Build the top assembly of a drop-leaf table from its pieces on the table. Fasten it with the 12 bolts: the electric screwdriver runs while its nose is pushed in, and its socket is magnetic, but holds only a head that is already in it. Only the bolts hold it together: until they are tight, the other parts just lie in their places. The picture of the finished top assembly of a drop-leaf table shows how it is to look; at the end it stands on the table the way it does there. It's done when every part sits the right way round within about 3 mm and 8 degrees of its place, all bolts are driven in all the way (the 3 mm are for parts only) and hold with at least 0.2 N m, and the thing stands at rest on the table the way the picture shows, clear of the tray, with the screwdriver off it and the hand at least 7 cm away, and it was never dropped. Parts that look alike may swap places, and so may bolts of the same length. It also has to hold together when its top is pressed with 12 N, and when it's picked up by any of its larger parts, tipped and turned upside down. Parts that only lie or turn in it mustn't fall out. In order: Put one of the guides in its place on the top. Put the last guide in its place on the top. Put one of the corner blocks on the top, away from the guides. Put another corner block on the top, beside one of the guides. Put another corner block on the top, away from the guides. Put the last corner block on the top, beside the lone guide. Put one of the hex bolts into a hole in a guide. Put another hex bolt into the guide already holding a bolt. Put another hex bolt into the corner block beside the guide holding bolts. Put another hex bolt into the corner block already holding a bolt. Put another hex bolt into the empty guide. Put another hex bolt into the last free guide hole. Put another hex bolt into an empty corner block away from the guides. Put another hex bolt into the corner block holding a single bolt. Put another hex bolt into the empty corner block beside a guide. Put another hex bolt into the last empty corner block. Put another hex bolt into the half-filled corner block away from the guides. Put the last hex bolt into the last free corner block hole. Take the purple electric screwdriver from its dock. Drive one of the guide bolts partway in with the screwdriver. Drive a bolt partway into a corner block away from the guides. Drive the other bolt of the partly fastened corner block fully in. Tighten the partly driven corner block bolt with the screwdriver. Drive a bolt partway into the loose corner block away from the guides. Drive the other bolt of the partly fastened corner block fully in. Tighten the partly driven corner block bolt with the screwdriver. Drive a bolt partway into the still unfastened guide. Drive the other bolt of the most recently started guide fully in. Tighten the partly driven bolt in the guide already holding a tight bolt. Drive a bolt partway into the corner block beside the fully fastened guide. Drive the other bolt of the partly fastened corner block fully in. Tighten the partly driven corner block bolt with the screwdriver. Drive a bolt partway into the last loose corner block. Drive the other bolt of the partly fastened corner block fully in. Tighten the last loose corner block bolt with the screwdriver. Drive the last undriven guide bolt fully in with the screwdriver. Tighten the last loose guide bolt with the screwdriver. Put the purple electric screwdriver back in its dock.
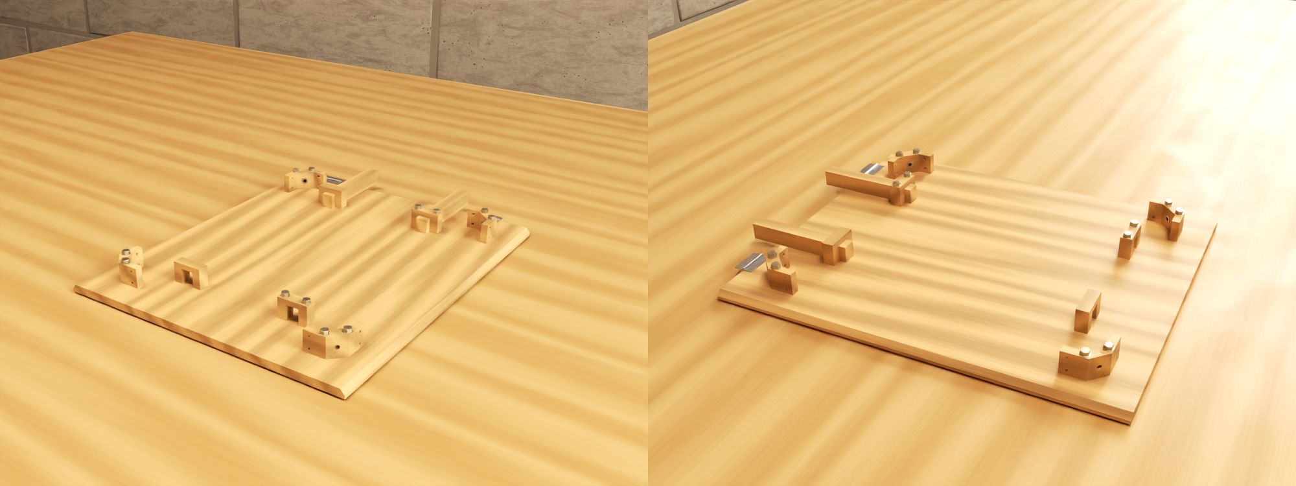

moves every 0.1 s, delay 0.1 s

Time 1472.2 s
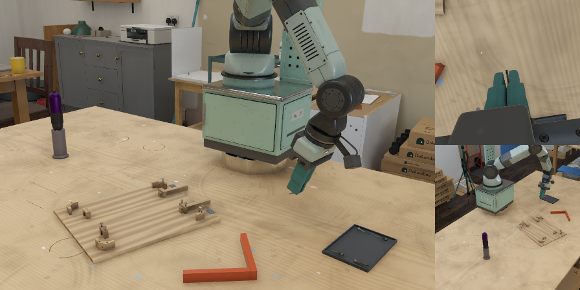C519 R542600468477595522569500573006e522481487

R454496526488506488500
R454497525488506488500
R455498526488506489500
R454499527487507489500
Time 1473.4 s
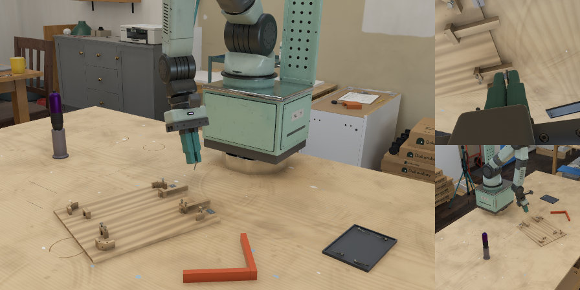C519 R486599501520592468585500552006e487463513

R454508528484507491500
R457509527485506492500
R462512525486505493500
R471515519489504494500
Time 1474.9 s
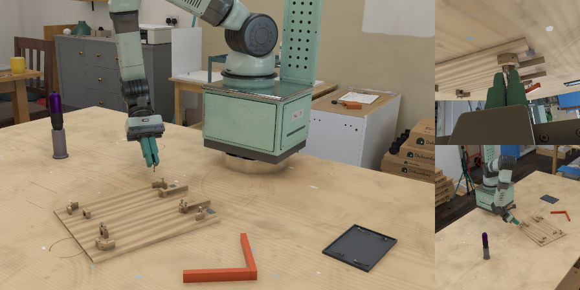C519 R462607517528573438591500541006e450485534

R500500500
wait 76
R500500499
R502500495
R505501491
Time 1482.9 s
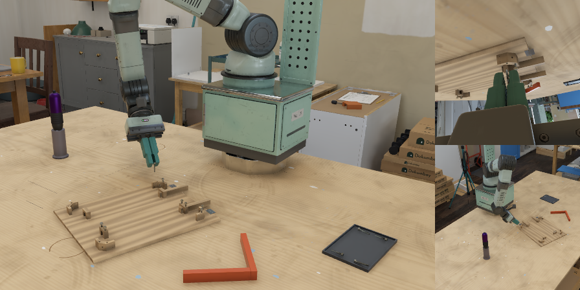C519 R462607517529573438591499541006e450485534

R506505489501501499500
R505508489
R503509492500501499500
R502507497
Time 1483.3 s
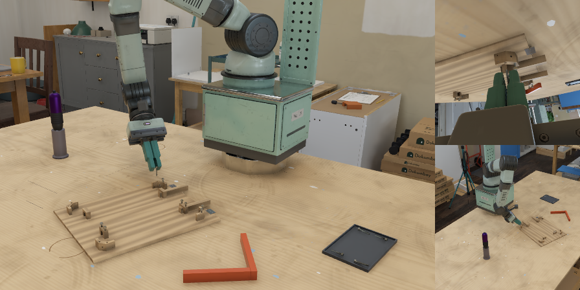C519 R464609513529573439591498541006e451486531

R500504500
hold
hold
hold
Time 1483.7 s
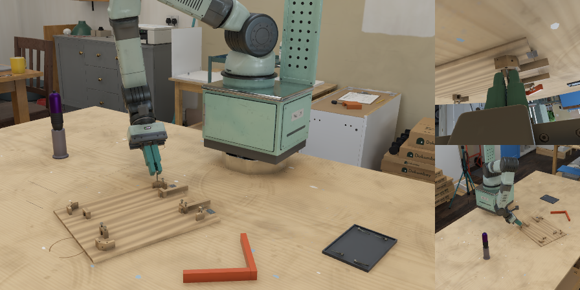C519 R464611512529573438592498540006e450488531

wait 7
R500501500
hold
hold
hold
hold
hold
hold
R500500501499500500500
R500500501498500500500
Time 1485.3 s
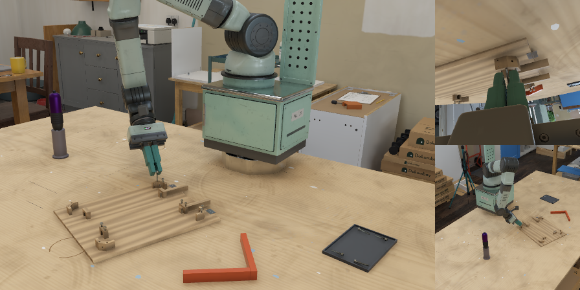C519 R464611512529573438592498540006e450488531

hold
hold
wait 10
R500501500
R500502500
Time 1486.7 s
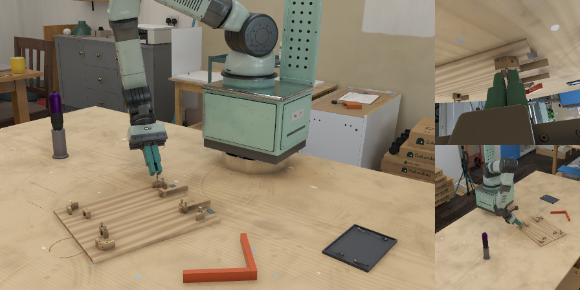C519 R464611512529572437592499540006e449489531

hold
R500501500
R500502500
hold
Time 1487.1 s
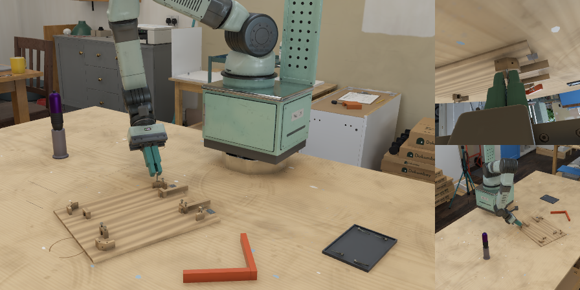C519 R464612512529572437592498540006e449490531

R500501500
R500501500
R500502500
hold
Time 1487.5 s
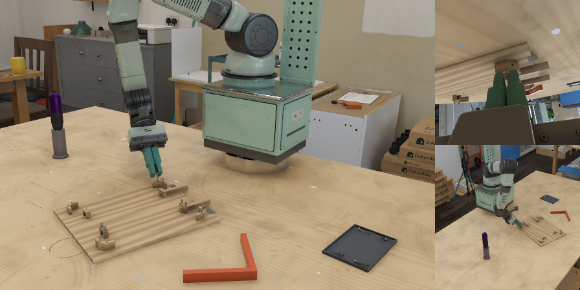C519 R464612512529572437592498540006e449490531

R500501500
hold
hold
hold
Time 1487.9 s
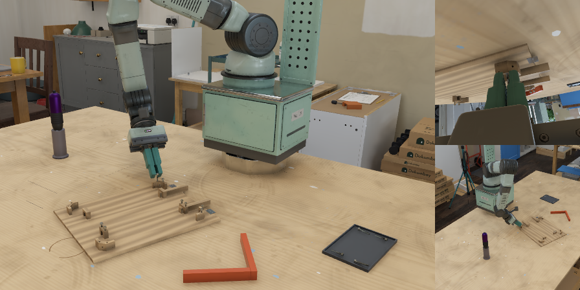C519 R464613512529572437592498540006e448491531

hold
Re495496515
hold
R499500500
hold
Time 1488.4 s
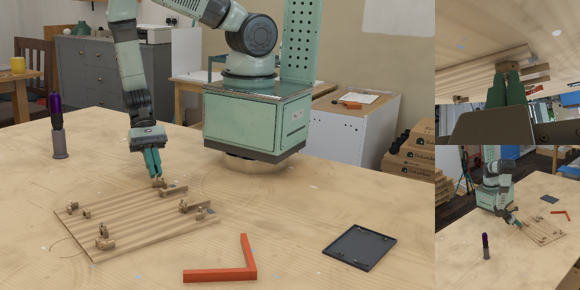C519 R464613512529572437592499540006e447490535

hold
hold
hold
hold
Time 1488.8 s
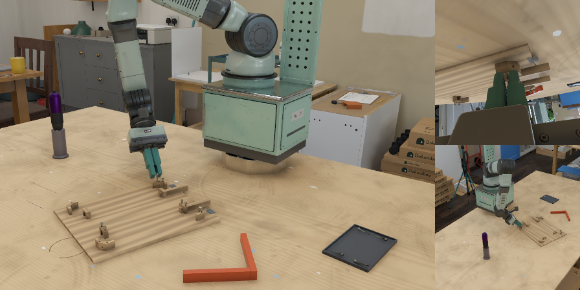C519 R464613512529572437592499540006e447490535

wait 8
R500501500
R500502500501500500500
R500503500
R500503500
R500503500501500500500
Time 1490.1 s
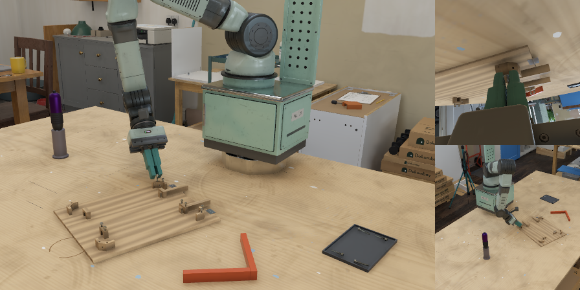C519 R464614512529573438592498540006e447491535

R500503500
R501503499
R501503499
R500501500500500500514
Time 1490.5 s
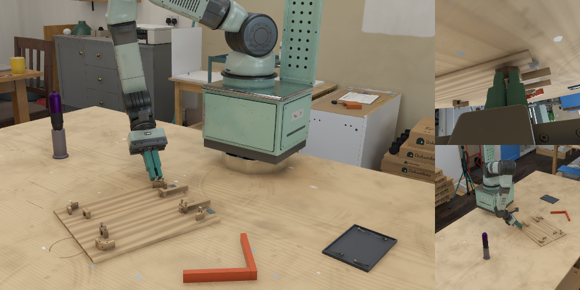C519 R464615512529573438592498540006e447492534

R500500500500500500504
R500500500
hold
hold
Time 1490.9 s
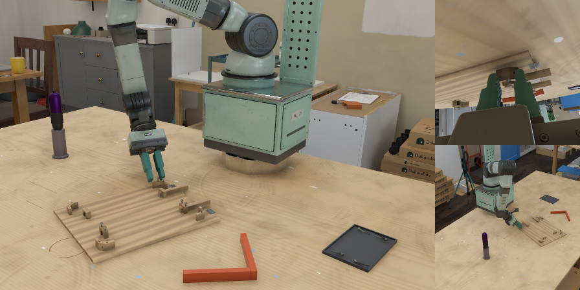C519 R464615512529573438592498540017e447492534

hold
hold
hold
hold
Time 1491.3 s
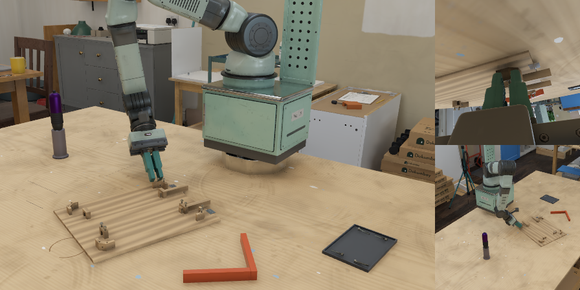C519 R464615512529573438592498540010e447492534

hold
hold
hold
hold
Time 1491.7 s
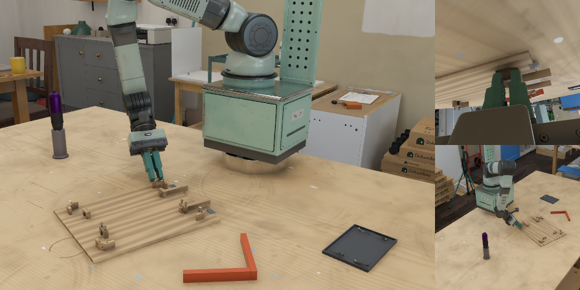C519 R464615512529573438592498540010e447492534

hold
hold
hold
hold
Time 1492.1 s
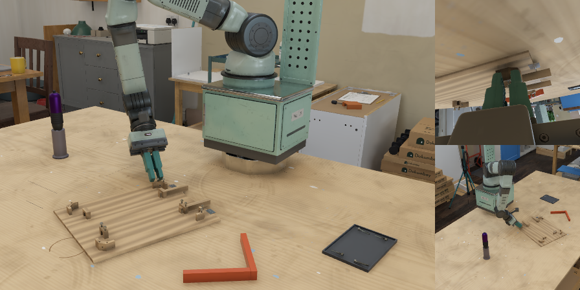C519 R464615512529573438592498540010e447492534

hold
hold
hold
hold
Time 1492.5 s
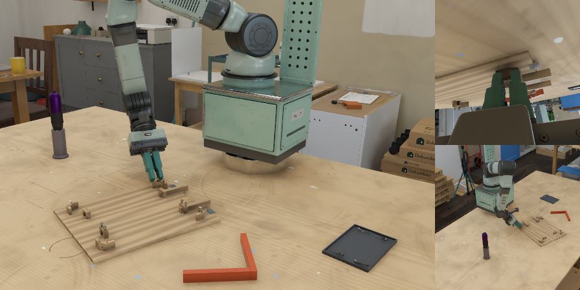C519 R464615512529573438592498540010e447492534

hold
hold
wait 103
R500496500
R500489500
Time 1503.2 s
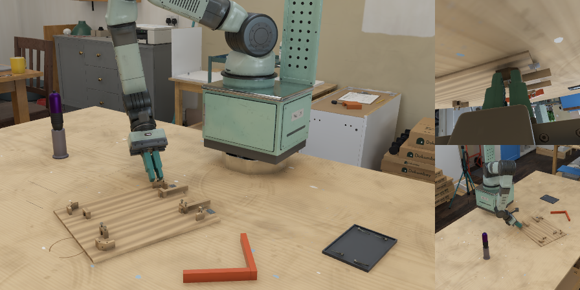C519 R464615512529573438592498540010e447492534

R503480494501500501500
R507473484502500501500
R513475471505499502500
R518483461508498504500
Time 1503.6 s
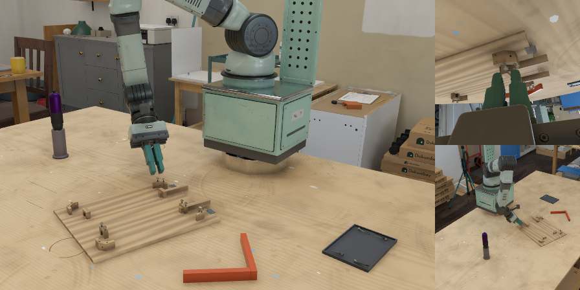C519 R465608509528574439592498540010e451484533

R524491456511497505500
R528496458512497505500
R533498463512497506500
R540499468511497506500
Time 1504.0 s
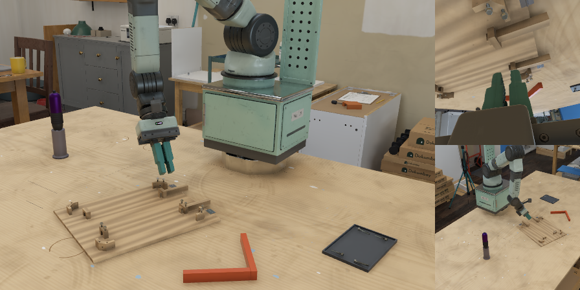C519 R474603493525583451590498543010e467473520

R546499474512498506500
R548499480512498507500
R551498483512497507500
R551497486512497507500
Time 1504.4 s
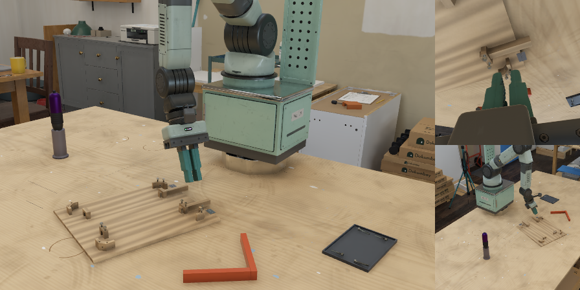C519 R492603481519592467589498546010e487468508

R552497488511497507500
R552498490511497507500
R553499491512498507500
R551499492512498507500
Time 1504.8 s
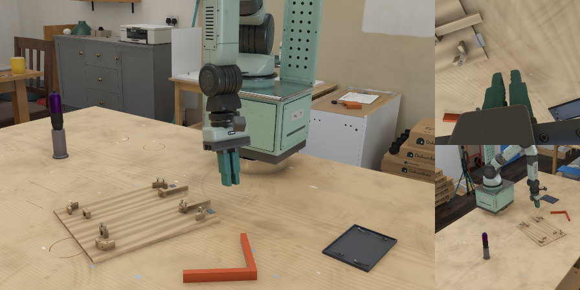C519 R513602476511598483587499549010e507464501

R552499491511497506500
R550498490511497507500e519511487
R549498488511498507500
R551498487511498507500
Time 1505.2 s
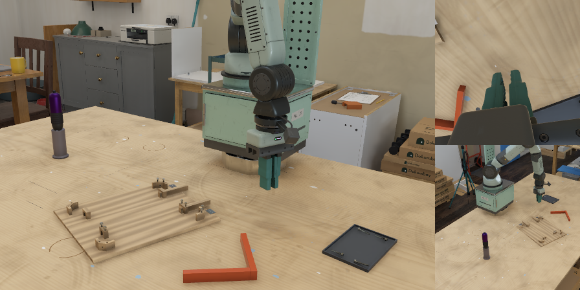C519 R534602472501600499585499552010e515467497

R550499486511498507500
R548499486511497507500e531525482
R548499484511497507500
R549499483511497507500e531535481
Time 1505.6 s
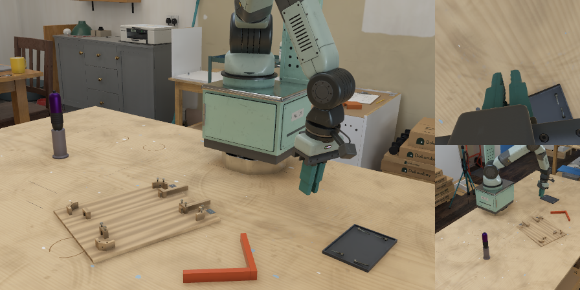C519 R554601466491598515584499554010e526476489

R548500482511498508500e530543480
R547503481510498508500
R545509481510497508500e539555486
R545515482510497508500
